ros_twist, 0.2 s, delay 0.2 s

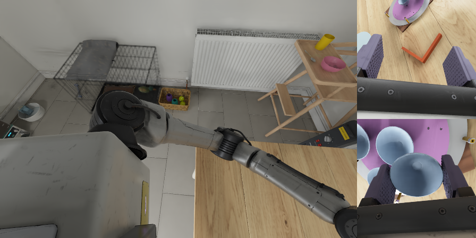R 440 -644 107, 3 32 -95, 99 -15 -2, 66. L 459 -167 240, -28 -88 -37, -67 46 -58, 88. Base. Camera 165 66 627, 4 49 -87, 100 -8 0

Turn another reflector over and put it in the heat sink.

right_twist: {linear: {x: 0.003, y: -0.031, z: -0.050}, angular: {x: -0.11, y: -0.01, z: 0.08}}
right_gripper: {position: 0.055}
left_twist: {linear: {x: 0.000, y: 0.000, z: 0.000}, angular: {x: 0.00, y: 0.00, z: 0.00}}
left_gripper: {position: 0.088}
cmd_vel: {linear: {x: 0.000, y: 0.000}, angular: {z: 0.00}}
